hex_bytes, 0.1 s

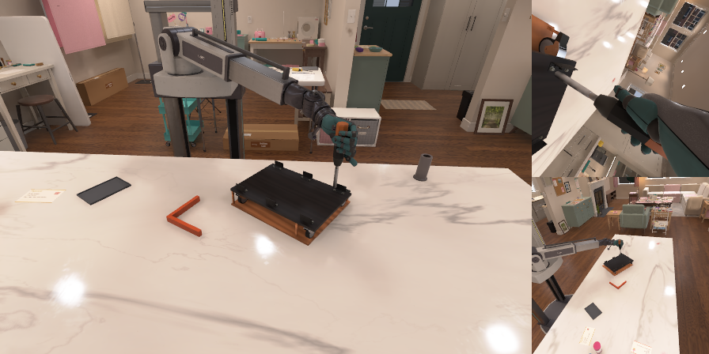R 197 361 707, -30 26 -92, 95 9 -29, 0, tips 65 96 78, 21 44 86, 5 35 80, -11 31 75, -28 39 72. Base. Camera 573, 0 52 86, 100 1 0

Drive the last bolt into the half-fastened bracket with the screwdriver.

81A809802800800800FFF800800800800800800800800800800800800800800800800800800
